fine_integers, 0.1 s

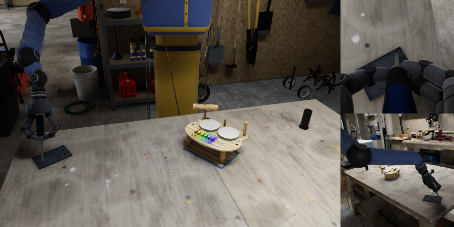R 786 -578 100, 48 6 -87, 17 -99 2, 12, tips 0 -20 158, 15 15 159, -15 14 159. Base. Camera 1749 16 793, -87 -3 -50, -4 100 0
78635,-57797,10011,-30070,-2636,-7825,1224,0,-2030,15801,1517,1514,15877,-1517,1374,15886,0,0,0

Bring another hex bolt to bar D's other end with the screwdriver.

78083,-57519,9835,-29981,-2003,-8774,30,0,-460,14925,1517,39,15014,-1517,228,15250,3,1,-2
